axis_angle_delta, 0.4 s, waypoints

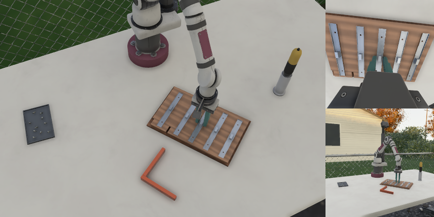R 413 29 35, 0 0 -100, 81 58 0, 19. Camera 942 -367 1071, -51 23 -83, 42 91 0

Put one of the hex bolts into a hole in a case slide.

position: -0.8 -0.6 1.7; rotation: -0.17 -0.52 -0.83 0.6; gripper: 2.0
